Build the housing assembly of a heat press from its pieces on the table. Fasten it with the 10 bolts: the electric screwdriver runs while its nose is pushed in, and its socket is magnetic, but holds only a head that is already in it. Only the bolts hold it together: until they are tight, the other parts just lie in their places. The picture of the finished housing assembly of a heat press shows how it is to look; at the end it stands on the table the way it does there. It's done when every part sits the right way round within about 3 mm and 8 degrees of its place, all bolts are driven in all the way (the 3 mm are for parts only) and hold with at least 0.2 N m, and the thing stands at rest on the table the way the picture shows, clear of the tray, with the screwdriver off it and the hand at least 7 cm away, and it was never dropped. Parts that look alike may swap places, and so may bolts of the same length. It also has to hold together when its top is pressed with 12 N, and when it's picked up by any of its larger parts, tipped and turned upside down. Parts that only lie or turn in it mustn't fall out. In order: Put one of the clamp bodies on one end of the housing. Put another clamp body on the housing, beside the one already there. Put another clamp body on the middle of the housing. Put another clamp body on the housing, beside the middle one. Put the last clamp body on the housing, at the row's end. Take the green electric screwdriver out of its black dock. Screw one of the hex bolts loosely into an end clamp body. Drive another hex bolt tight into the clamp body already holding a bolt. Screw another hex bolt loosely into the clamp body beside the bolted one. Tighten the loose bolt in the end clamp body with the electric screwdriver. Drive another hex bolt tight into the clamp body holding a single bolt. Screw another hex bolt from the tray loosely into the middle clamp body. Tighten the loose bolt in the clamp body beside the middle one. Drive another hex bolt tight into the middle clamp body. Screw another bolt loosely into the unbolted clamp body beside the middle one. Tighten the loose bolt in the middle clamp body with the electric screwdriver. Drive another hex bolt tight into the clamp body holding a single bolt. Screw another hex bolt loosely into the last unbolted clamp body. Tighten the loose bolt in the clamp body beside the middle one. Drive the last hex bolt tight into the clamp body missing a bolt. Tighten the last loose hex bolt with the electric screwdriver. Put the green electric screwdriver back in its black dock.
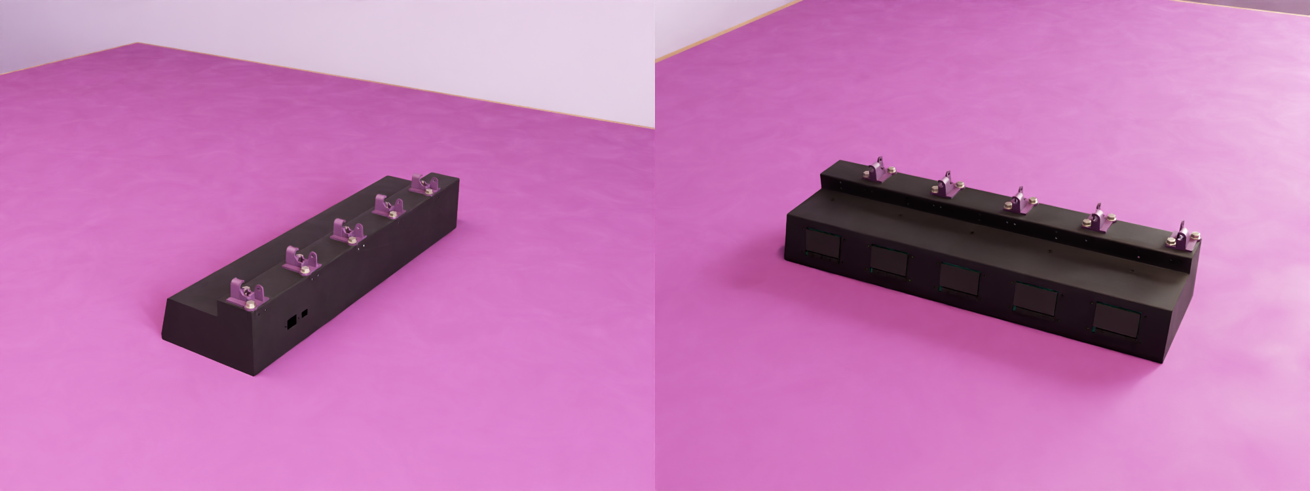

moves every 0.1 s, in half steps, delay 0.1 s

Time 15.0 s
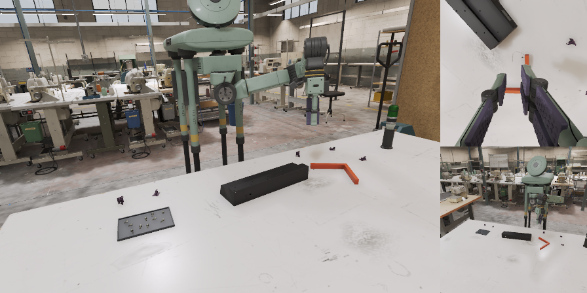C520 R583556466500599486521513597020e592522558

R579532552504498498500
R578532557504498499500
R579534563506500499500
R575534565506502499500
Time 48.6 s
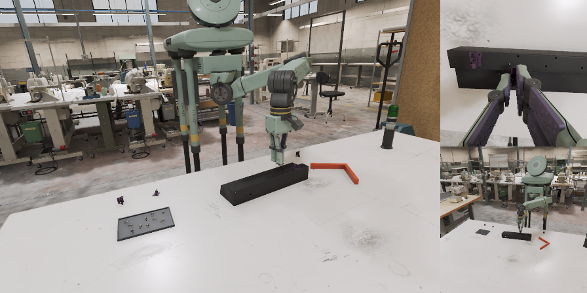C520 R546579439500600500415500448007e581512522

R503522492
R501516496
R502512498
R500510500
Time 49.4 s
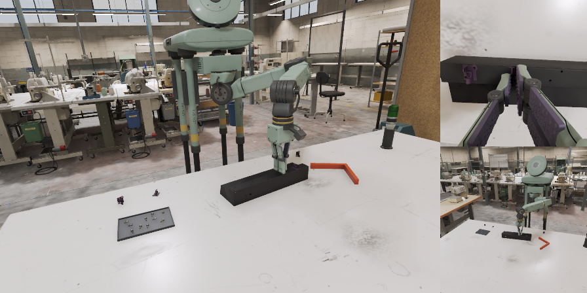C520 R547586436500600500415500448007e581515519

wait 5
R500502500502500500509
hold
hold
hold
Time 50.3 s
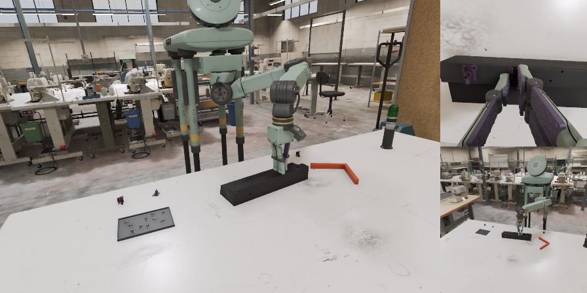C520 R547586436500600501415501448016e580515519

R500498500500500500504
R500490502
R499480504
R495474509
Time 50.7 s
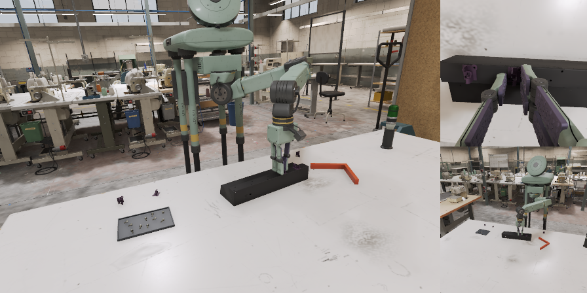C520 R547586436500600501415501448020e580515519

R494470513
R490474517
R490480519
R493490511
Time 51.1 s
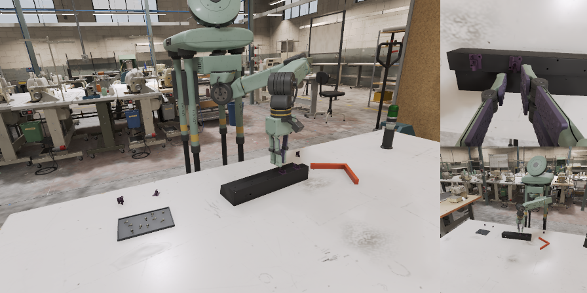C520 R545580439500600501415501448020e580511522

hold
hold
hold
hold
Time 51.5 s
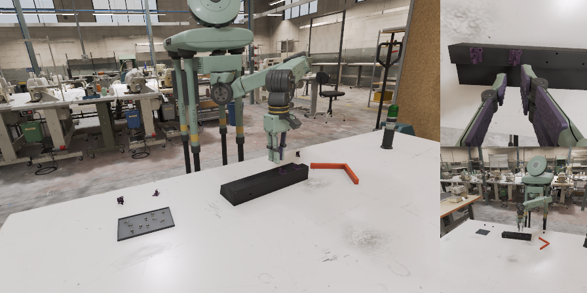C520 R545578441500600501415501448020e581510523

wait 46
R507496505500502500504
R520486516500506500500
R538484529500512500500
R554490546500522502500
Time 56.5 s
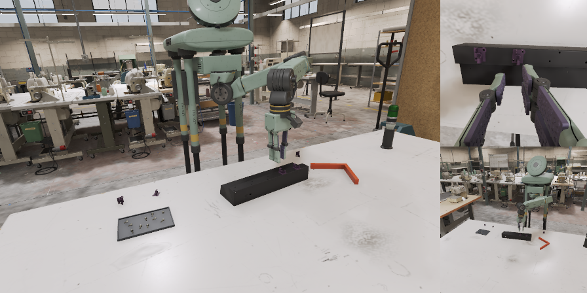C520 R547577442501600501414501449024e581510525

R562496557500530502500
R567500564502536500500
R567500570502540500500
R564500575500544502500
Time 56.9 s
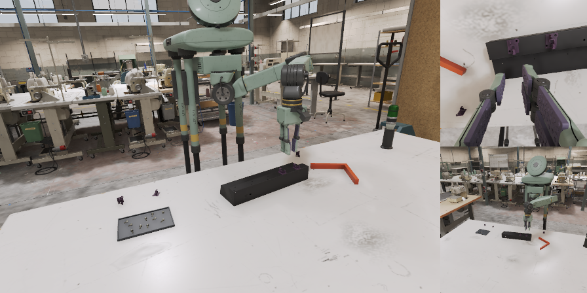C520 R560576454500600501405500469024e587511540

R560502577500550502500
R557506581500556500500
R555508584502562500500
R551510582502572500500
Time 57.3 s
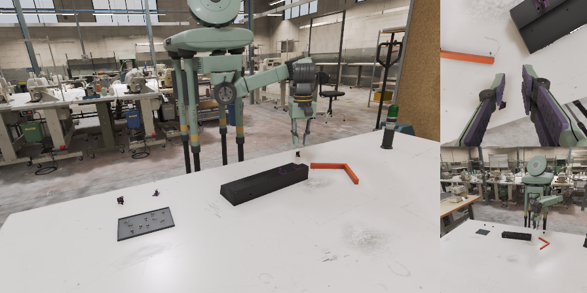C520 R573576471500600500400500507024e591515560

R542512579500580500500
R534512574500582500500e496540577
R528512565500582500500
R521514554500582500500
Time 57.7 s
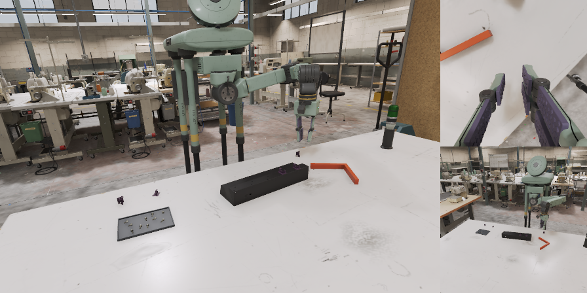C520 R583579489500600500421500561024e590522579

R514518545500570500500
R508520533502542500500
R507518523502520500500
hold
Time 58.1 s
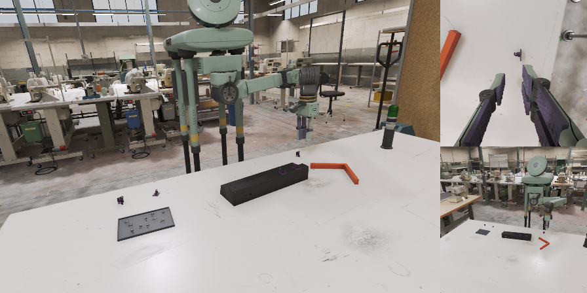C520 R586582499500600499459501591024e588529590

R500502502500502500500
hold
hold
hold
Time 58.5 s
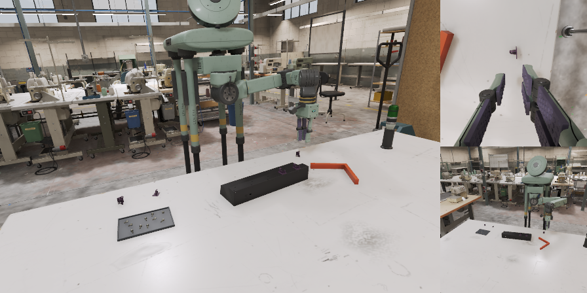C520 R587583500500600499462501593024e588529591

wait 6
R494504497
R483514492
R474526489500498500500
R472534487
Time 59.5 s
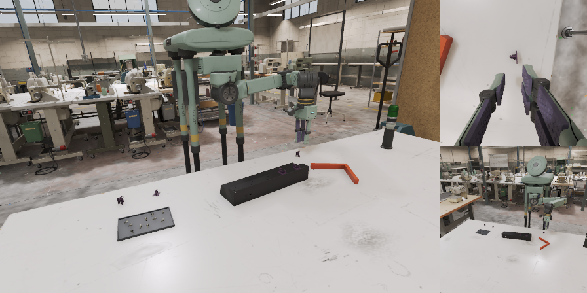C520 R584586499500600499462500592024e588530590

R476536489500498500500
R487530494
R494524499
R496518499
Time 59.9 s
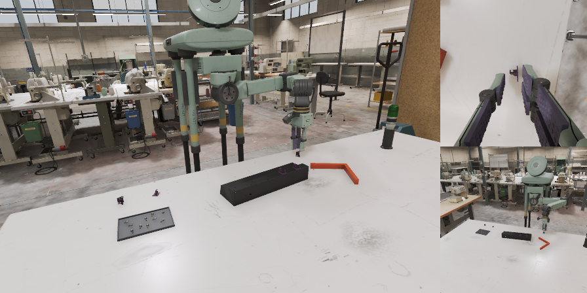C520 R580593497500600500461500592024e590533588

R498512500
R500508500
hold
R500502500
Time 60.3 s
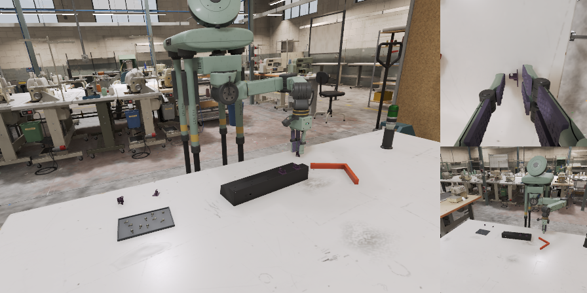C520 R580595497500600500461500592024e590534588

R500502500500500500483
hold
hold
hold
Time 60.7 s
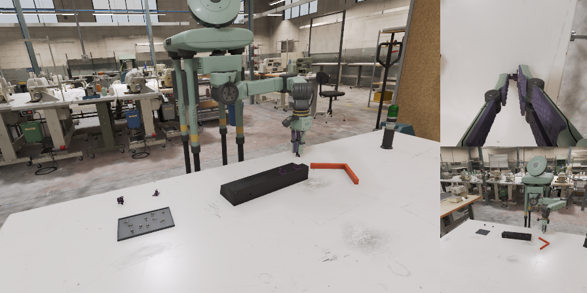C520 R580596497500600500461500592012e590534588

hold
hold
hold
R498498502
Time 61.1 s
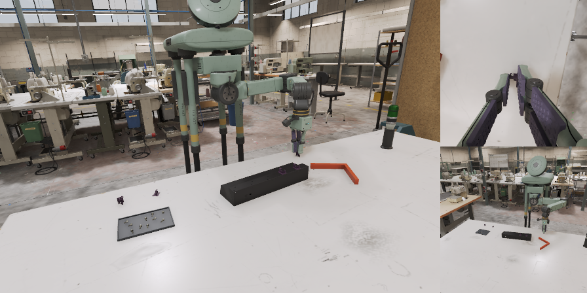C520 R580595497500600499461501592011e590534588

R498494502
R500490500
R500484500
R500486500
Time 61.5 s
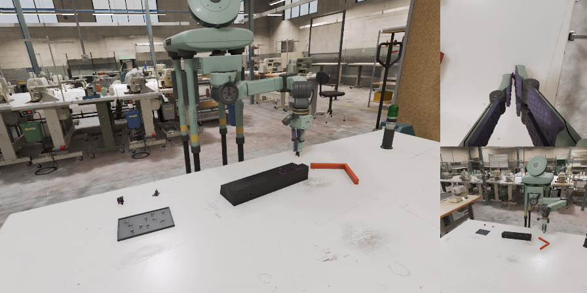C520 R580593497500600499461501592004e590533588

R500504500
hold
hold
hold
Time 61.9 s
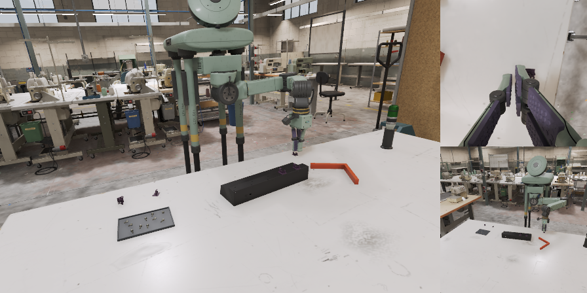C520 R580593497500600499461500592004e590533588

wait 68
R500494500500508500516
R502480500500524500500
R502472500500546500500
R502474500500568500500
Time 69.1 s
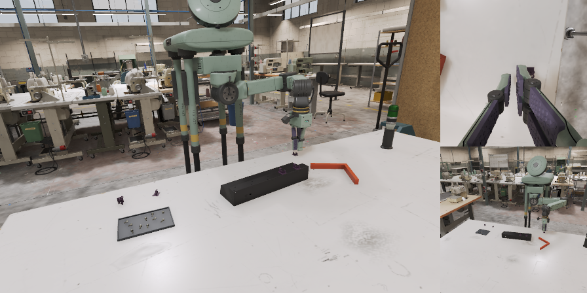C520 R580591497500600500468500595012e589532588

R502480500500578500500
R502480498500582500500
R500478498500584500500
R502478500500584500500
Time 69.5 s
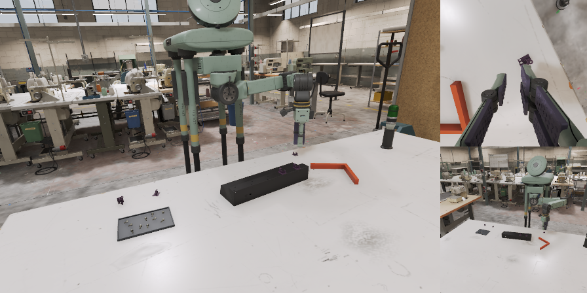C520 R580586497500600499524501597020e590532587

R504480499500582500500
R504482498500584498500
R502490498500576498500
R500504498502558500500
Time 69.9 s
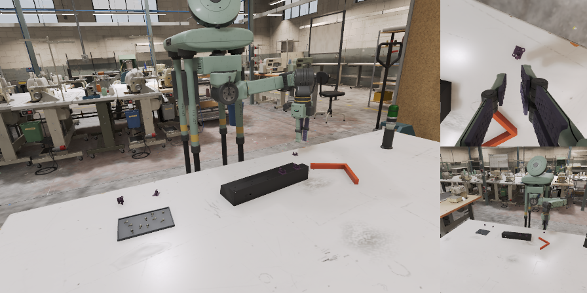C520 R581582497500600499578501563020e590532587

R500512500502538500500
R500508500500518500500
hold
hold
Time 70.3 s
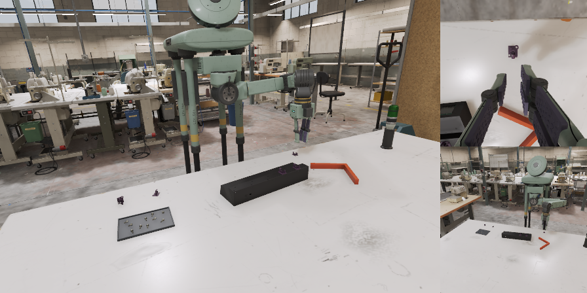C520 R581583497500600500593500536020e590534586

R500500500500500500500
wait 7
R497510506
R492526517
R491544523
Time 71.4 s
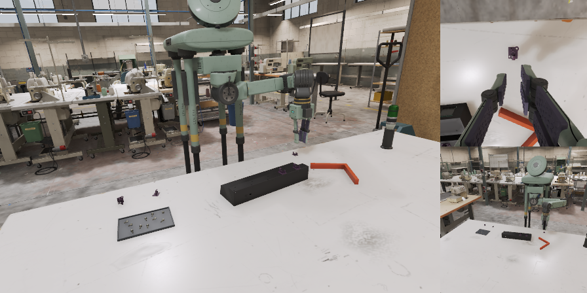C520 R580584498500600500593500536020e590535587

R490556519
R493554511
R497540504
R498526502
